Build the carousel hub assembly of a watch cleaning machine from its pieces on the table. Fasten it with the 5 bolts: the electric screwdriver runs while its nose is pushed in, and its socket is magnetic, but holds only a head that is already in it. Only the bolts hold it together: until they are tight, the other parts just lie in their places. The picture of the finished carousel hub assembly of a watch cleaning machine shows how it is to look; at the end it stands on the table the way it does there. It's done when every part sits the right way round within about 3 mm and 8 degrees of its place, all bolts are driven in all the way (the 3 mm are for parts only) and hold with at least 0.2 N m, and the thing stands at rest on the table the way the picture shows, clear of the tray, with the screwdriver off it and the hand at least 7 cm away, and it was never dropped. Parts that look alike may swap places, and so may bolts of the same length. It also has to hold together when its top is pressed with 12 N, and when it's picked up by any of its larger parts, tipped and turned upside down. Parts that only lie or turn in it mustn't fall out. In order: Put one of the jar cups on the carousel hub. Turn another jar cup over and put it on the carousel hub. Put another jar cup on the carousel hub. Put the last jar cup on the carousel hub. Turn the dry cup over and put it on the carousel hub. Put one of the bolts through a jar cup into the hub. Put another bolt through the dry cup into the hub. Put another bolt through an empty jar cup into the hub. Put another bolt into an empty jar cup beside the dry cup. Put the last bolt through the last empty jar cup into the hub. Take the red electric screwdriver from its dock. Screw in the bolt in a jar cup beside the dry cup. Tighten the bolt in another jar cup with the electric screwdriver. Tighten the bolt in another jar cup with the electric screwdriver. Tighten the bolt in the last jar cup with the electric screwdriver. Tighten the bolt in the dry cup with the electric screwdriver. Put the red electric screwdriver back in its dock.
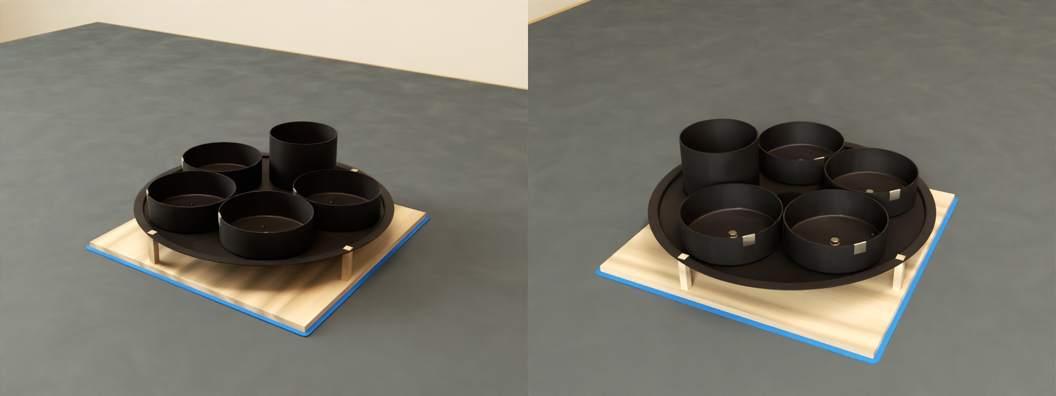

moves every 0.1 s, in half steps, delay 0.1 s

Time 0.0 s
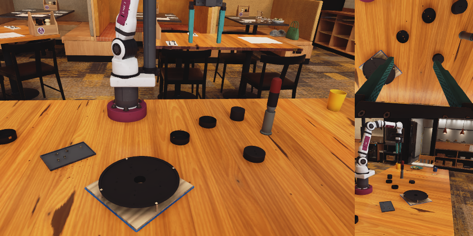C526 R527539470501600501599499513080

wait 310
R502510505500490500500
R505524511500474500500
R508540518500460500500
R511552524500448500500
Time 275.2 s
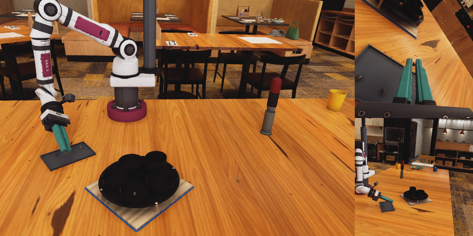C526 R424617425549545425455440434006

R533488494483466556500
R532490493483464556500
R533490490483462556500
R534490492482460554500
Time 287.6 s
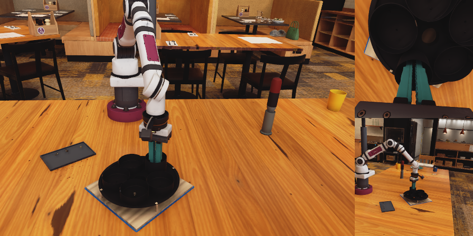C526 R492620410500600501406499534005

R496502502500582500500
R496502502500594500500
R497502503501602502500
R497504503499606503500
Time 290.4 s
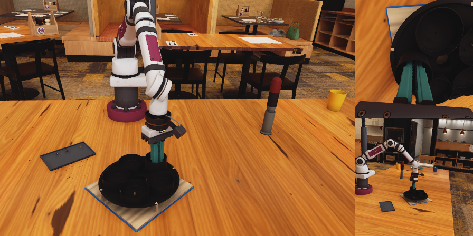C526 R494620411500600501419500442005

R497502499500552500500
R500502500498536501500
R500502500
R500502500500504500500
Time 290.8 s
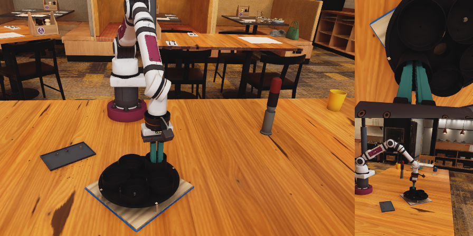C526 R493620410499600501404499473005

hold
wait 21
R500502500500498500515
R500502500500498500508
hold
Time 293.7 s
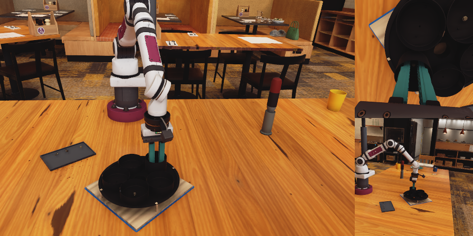C526 R493621410499600501404500473013

hold
R500498500
R500490500
R500482500
R500474500
R500472500
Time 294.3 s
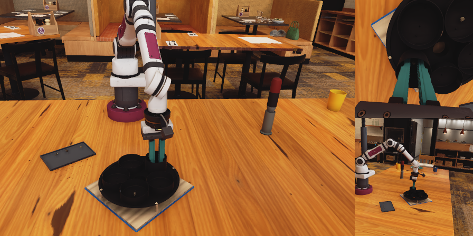C526 R493618410499600501404500473013

R502474499
R502478499
R501488502
R500494500
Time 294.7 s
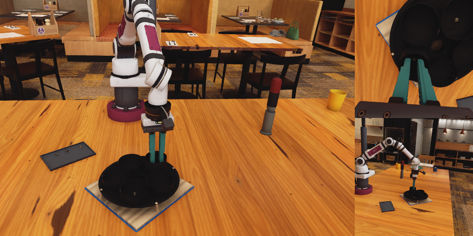C526 R493613410499600501404500473013

R500498500
hold
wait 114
R500494500
R500478500
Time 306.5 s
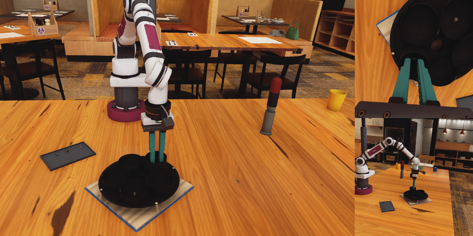C526 R493612410499600501404500473013

R497466499500494500500
R490470502500478500500
R481478506500464500500
R469490514500450500500
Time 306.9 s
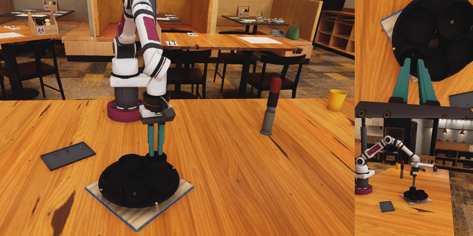C526 R492606411499600501407500463013

R457496517500440500500
R452498519500434500500
R452498521501432502500
R452498521501432502500
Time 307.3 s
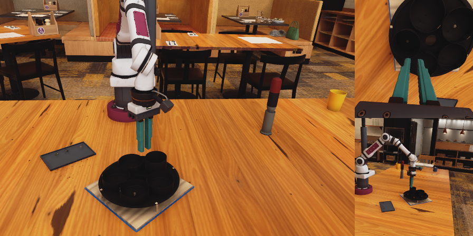C526 R483605414500600499433499426013

R452498519500432500500
R452500519500432500500
R452502519501432502500
R450502520501432502500
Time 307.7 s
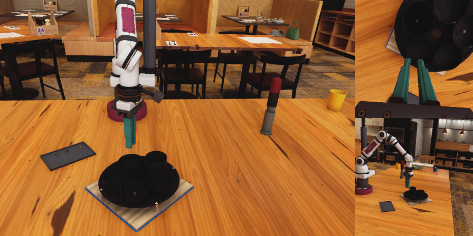C526 R473605418500600498476498403013

R452502519503432501500
R452504521503432501500
R454504520501432502500
R453504518500432500500
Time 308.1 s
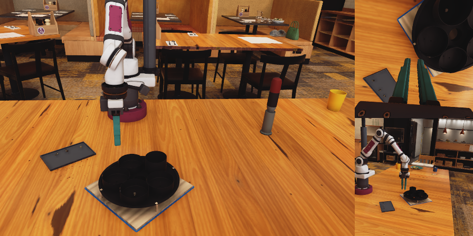C526 R462606423500600498526498404013

R453506518500432500500
R453508518501432502500
R452508519501432502500
R452508519503432501500
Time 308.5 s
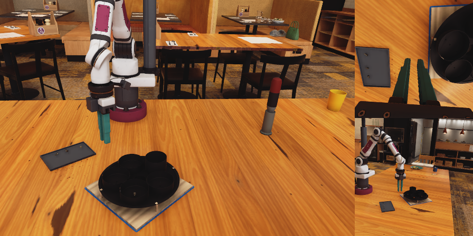C526 R452607426501600498570497428013

R452508521503432501500
R454510520501432502500
R454512520501430502500
R454514520501430502500
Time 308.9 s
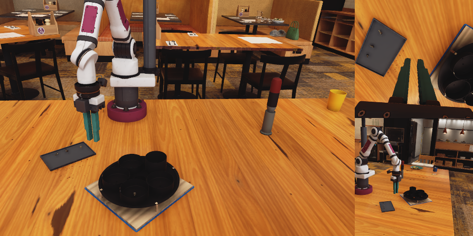C526 R442609430502600499596498471013

R454514520501432502500
R452514521501432502500
R452512519501432502500
R453512518501432502500
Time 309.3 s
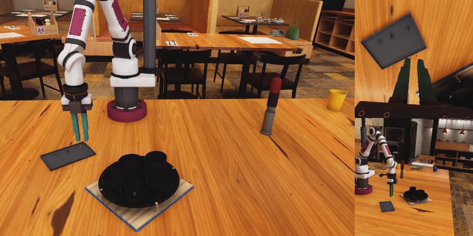C526 R432612435501600499598499521013

R455514518501432502500
R455516518501432502500
R457514517501436502500
R463512514499444503500
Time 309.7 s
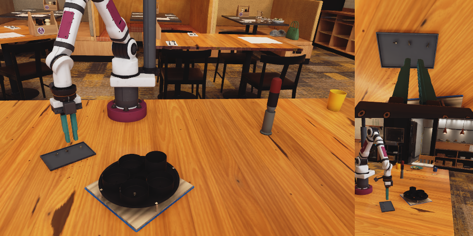C526 R422615438501600500576499566013

R472514510499456503500
R484520507501472502500
R492522501501486502500
R497514499
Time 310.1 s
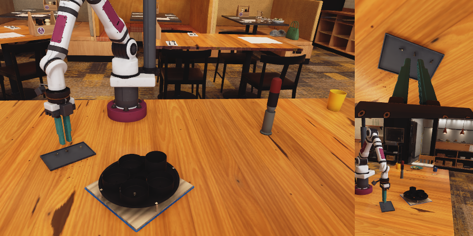C526 R417619440500600500554500584013

R500506500500498500500
hold
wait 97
R500502500
R499512503
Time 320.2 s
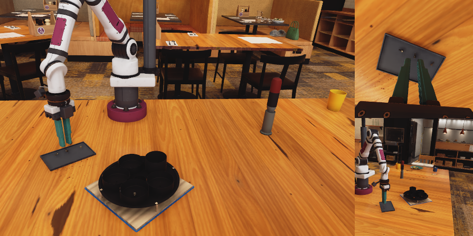C526 R417620440500600500553500585013

R499522503500498500500
R500526504
R499524503
R501520502
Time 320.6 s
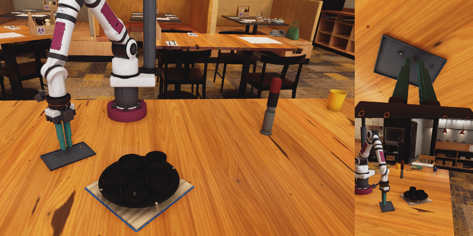C526 R417624441500600500552500585013

R500514500
R500508500
R500504500
hold
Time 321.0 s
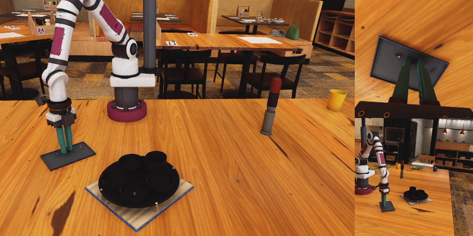C526 R417627441500600500552500585013

hold
R500500500500498500487
hold
hold
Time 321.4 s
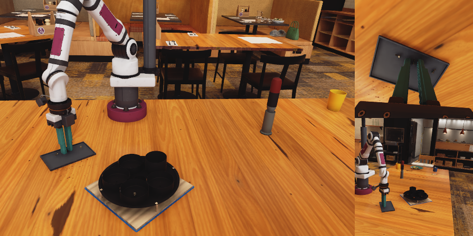C526 R417628441500600500552500586013

hold
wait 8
R500498500
R500494500
R500490500500496500500
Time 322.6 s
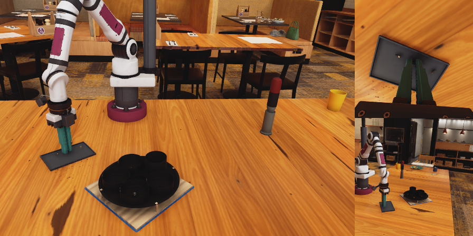C526 R417627441500600500552500586006

R500490500500484500500
R500492500500470500500
R500494500500456500500
R500496500500446500500
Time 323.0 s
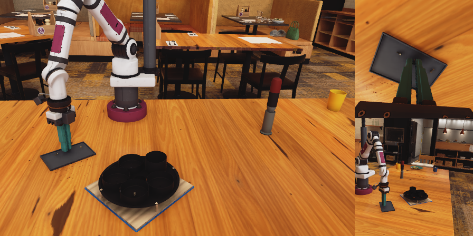C526 R417626441500600500541500591006

R500500500500444500500
R499504498500446500500
R499506498500456500500
R500506500498468501500
